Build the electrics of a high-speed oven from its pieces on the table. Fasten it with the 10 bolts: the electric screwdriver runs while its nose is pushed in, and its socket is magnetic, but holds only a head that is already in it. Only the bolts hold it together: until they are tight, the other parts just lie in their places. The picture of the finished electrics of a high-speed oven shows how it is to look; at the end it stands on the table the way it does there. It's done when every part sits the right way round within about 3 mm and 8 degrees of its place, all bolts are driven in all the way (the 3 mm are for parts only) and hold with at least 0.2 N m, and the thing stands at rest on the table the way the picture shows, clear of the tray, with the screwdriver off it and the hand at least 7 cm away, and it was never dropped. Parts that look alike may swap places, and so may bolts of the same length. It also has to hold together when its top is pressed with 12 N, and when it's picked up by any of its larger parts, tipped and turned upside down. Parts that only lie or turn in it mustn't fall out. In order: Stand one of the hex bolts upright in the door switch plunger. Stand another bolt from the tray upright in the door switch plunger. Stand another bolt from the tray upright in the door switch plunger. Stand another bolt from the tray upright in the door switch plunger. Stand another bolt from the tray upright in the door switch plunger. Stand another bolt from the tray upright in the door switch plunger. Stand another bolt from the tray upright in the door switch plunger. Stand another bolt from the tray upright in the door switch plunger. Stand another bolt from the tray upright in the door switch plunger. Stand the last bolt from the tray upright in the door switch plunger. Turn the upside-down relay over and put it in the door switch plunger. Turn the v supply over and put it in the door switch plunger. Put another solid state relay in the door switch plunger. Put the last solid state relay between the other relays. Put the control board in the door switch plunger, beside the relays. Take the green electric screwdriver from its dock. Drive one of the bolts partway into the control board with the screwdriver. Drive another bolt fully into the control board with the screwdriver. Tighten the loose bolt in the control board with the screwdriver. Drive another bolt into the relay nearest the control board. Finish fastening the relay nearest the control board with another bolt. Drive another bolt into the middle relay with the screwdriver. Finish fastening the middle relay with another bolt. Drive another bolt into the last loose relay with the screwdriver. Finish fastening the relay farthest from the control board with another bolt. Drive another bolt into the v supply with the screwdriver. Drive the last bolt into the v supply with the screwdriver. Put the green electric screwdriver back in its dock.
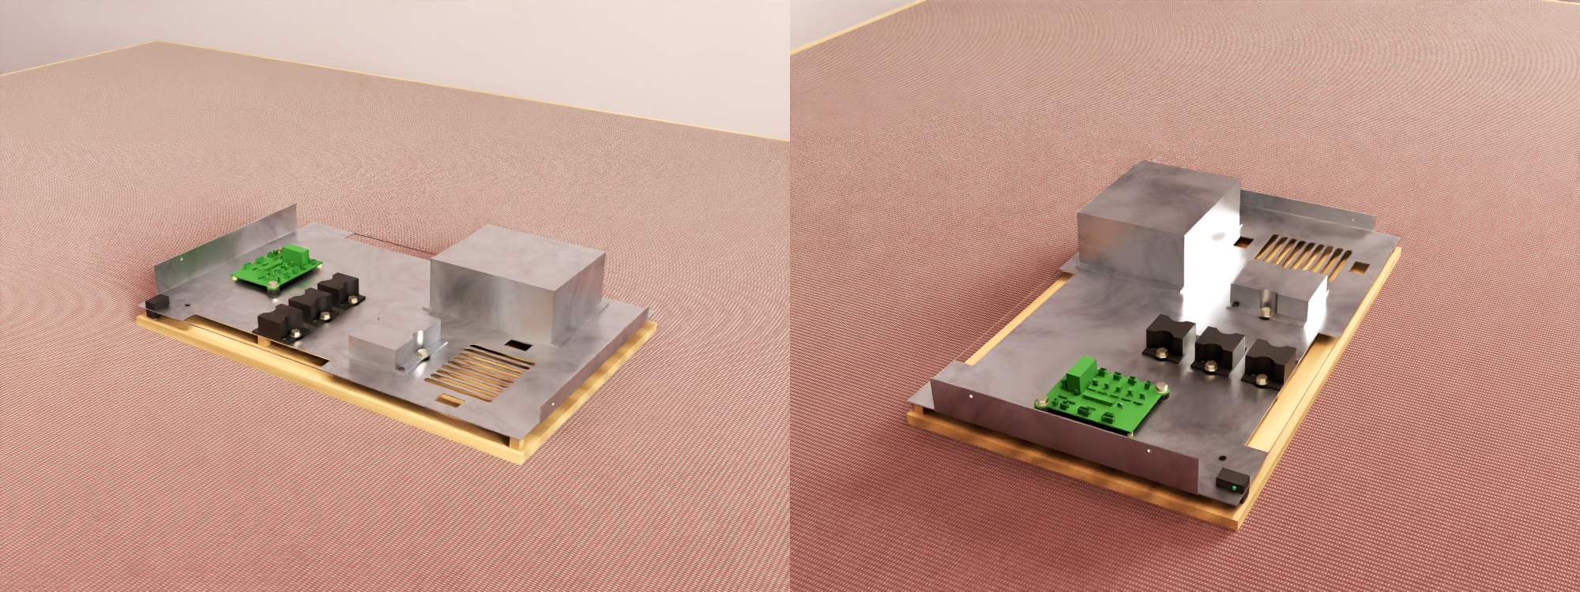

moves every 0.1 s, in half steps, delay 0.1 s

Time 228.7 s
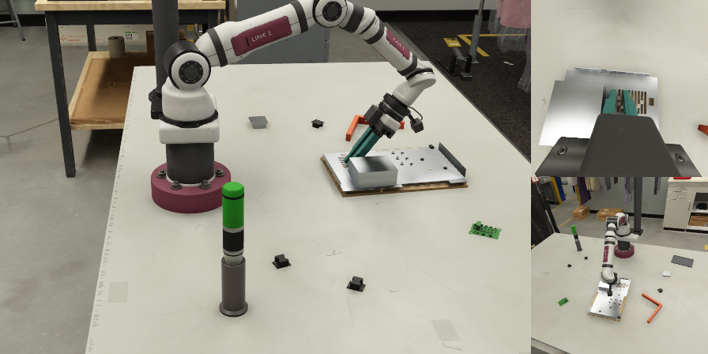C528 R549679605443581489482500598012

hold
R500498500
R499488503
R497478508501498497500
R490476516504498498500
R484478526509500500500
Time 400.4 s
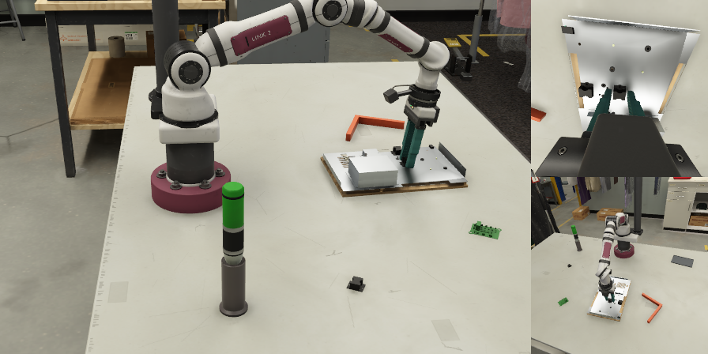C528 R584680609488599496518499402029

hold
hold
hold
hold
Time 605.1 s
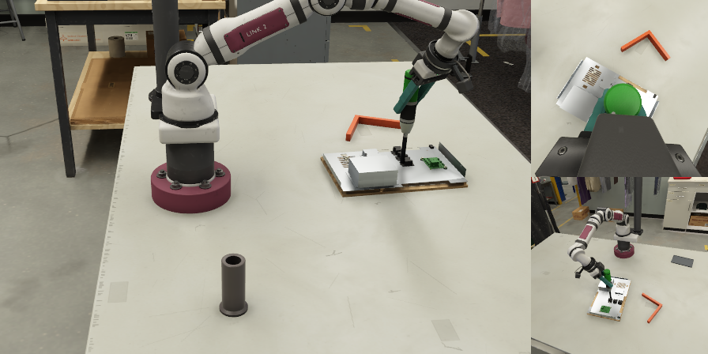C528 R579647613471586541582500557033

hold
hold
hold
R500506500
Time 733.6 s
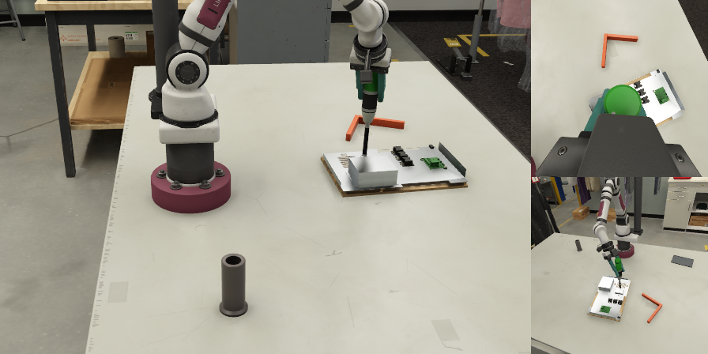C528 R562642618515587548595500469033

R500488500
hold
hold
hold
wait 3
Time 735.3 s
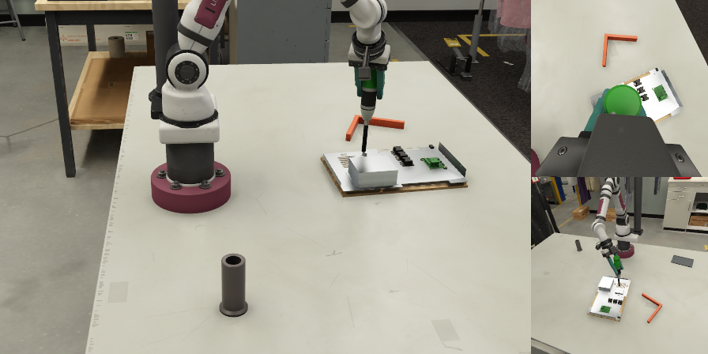C528 R559640613516586548594500467033

R464484420498522501500
R463480413498530501500
R462476411498534501500
R462472411497536504500
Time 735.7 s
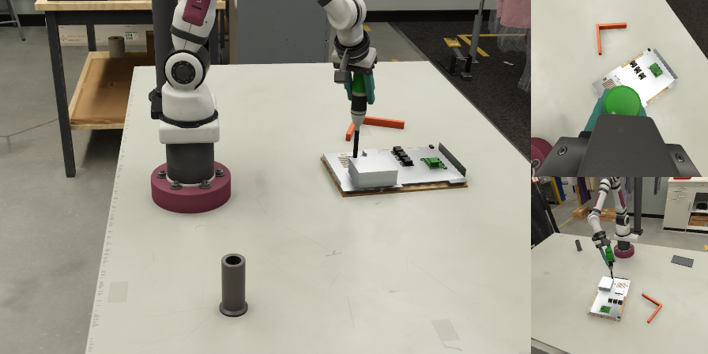C528 R551636595527586544585500448033

R462470411499536503500
R464472411498536501500
R468474409498536501500
R469476408499538503500
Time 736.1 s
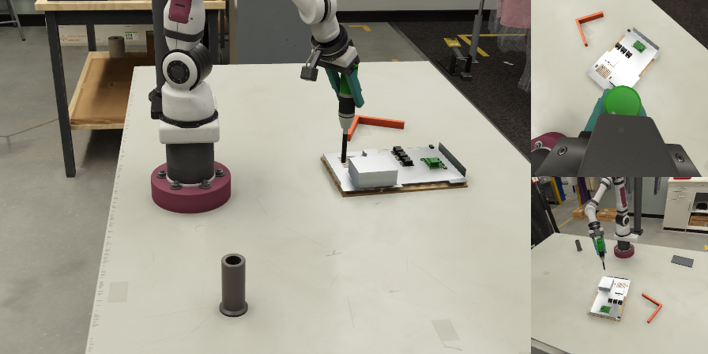C528 R544630576537586535568500427033

R473476406499538503500
R475478405496536502500
R471480403496536502500
R469482402499538503500
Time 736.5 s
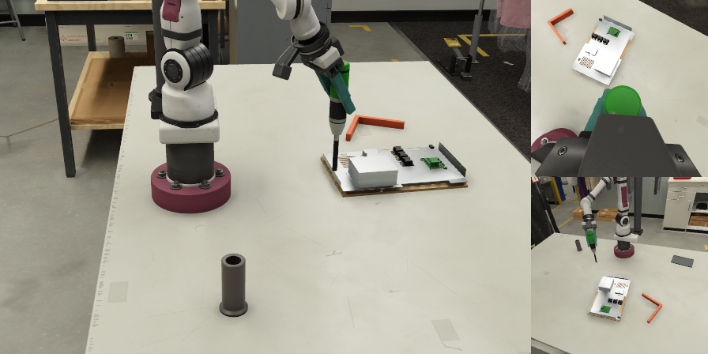C528 R538625555545586524546501411033

R464482406498538501500
R457482410498538501500
R452482412498538501500
R448480414499538503500
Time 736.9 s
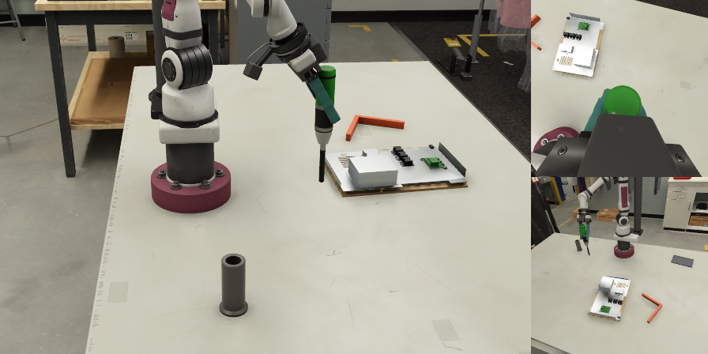C528 R529621536550586511520501402033

R446480415497538504500
R444480416497536504500
R444484416498536501500
R444488414498538501500
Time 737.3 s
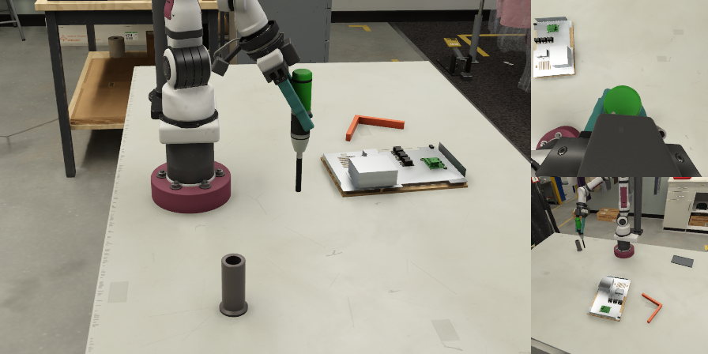C528 R517618518550586497493501400033

R444490412499538503500
R446492411499538503500
R446496411498538501500
R448498410498538501500
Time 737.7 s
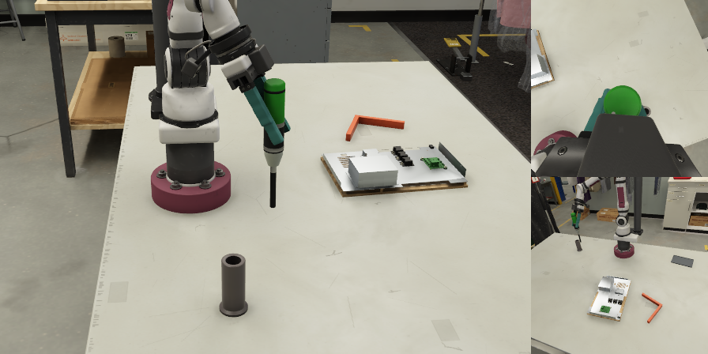C528 R505616499547587484466501406033

R449506412498532501500
R452516417498526501500
R459534431498518501500
R470550450
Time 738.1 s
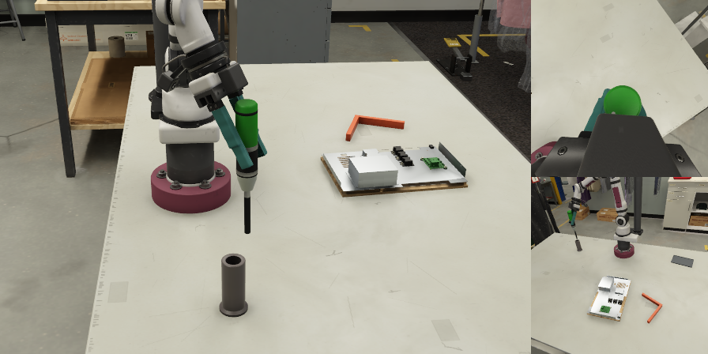C528 R495621481543587476449501414033

R484560472
R492564488
R496560497
R498550501
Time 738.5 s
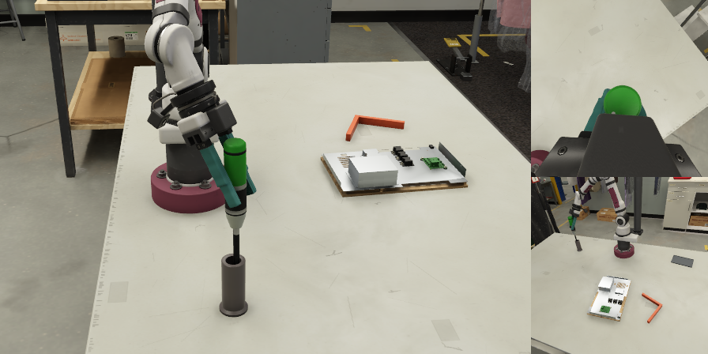C528 R493634477543587475448501414033

R498542501
R497538499
R497526499
R498516501
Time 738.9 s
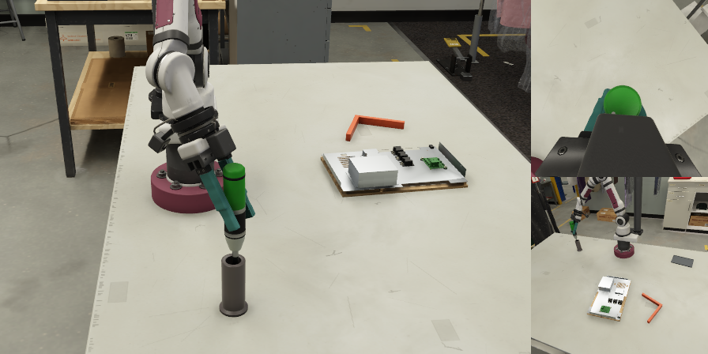C528 R493642477543587475448501414033

hold
hold
R501498502
hold
hold
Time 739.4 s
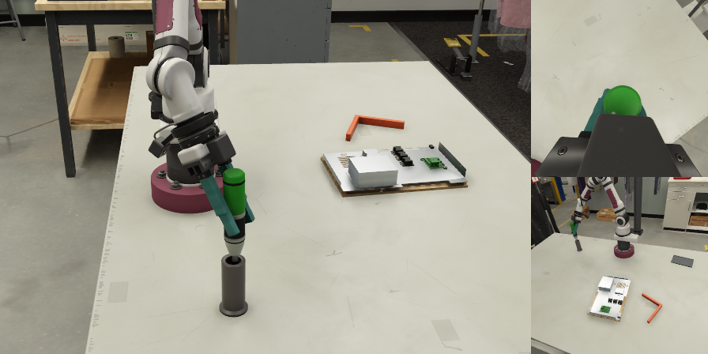C528 R493643478543587475448501415033

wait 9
R498500501
R498504501
R498510501
R498514501
R498518501
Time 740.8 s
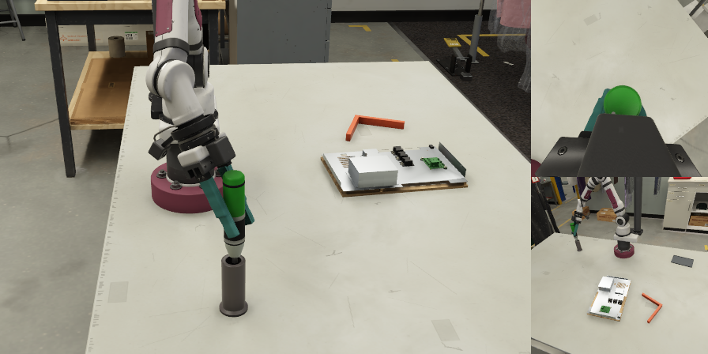C528 R492645478543587475448501415033

R500518500
R500514500
R498508501
hold
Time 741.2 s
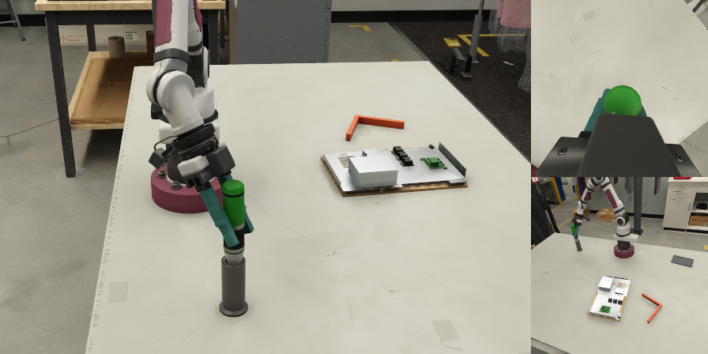C528 R492649478543587475448501415033

R500502500
hold
hold
hold
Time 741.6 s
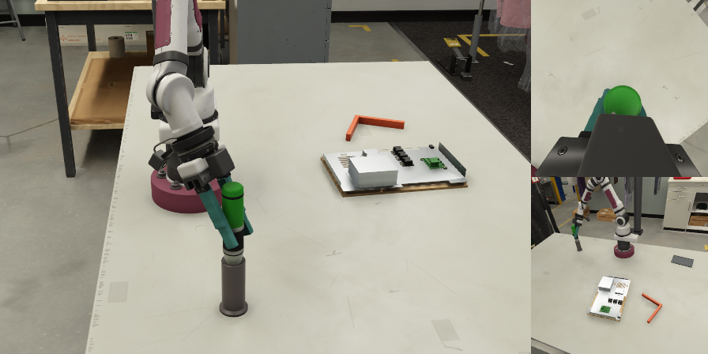C528 R492650478542587475448501415033

hold
R502500499499500498523
hold
hold
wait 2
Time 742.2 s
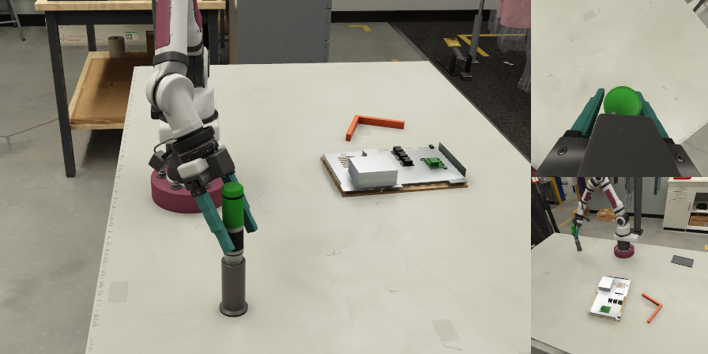C528 R492650478543587474448501415056

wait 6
R498498501
R496494502
R493486504
R487476506
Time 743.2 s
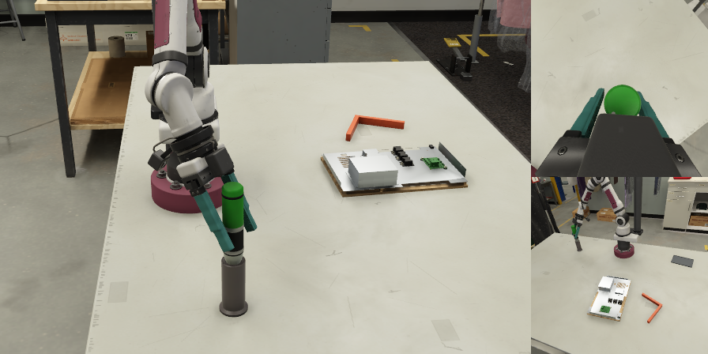C528 R491648478543586474448501415056

R484470508
R485464510
R481460512
R479456511
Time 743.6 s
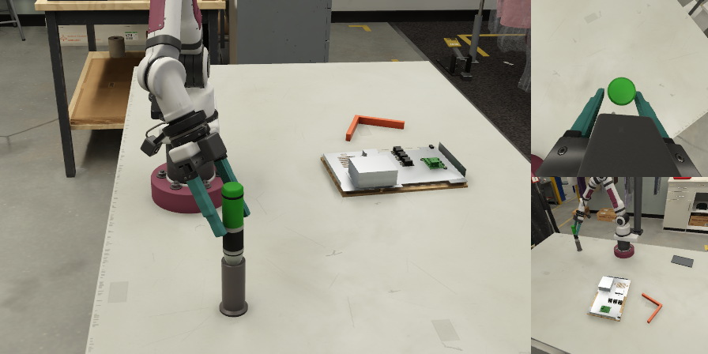C528 R488640480543586474448500415056

R480460510501500502500
R484468508
R491482504
R496494502
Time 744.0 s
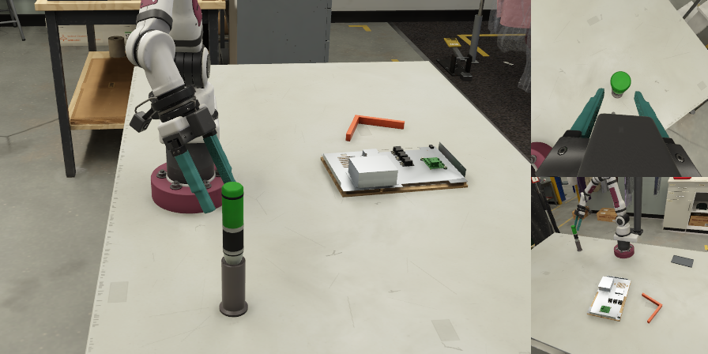C528 R484633482542587474448500415056

hold
hold
hold
hold
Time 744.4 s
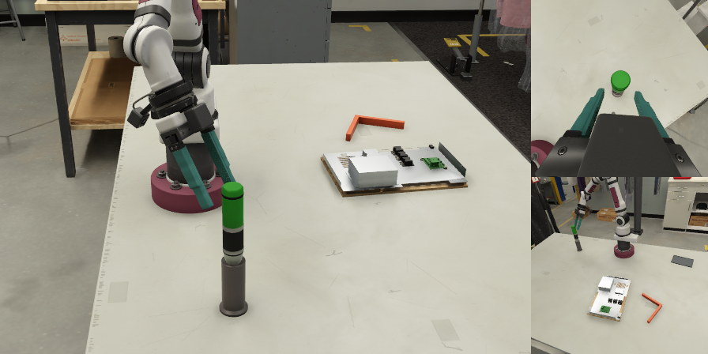C528 R484633482542587475448500415056

hold
hold
hold
hold
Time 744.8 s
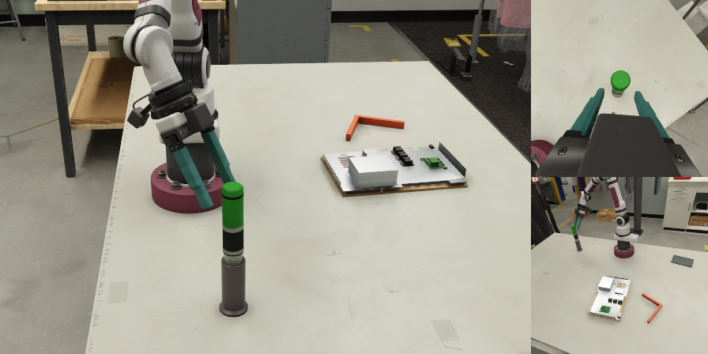C528 R484633482543587475448500415056

done
